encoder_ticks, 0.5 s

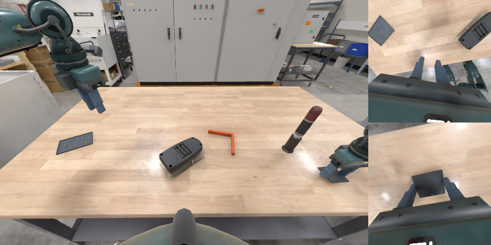R joints 88 83 -106 80 -87 72 -8, 392 -569 794, 0 1 -100, -8 100 1, 69. L joints 116 52 -97 98 -74 100 21, 458 262 1049, 4 0 -100, -42 -91 -1, 28. Torso joints 327. Base. Head 0 39. Camera 115 0 1266, 78 0 -63, 0 -100 0
3045,2991,842,2960,1064,2864,1958,69,3370,2645,949,3164,1209,3187,2291,28,327,0,0,2048,2048,2491

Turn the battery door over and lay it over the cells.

3088,2979,934,2847,1256,2977,1783,51,3321,2843,1021,3306,1094,2935,1915,28,327,0,0,2048,2048,2490
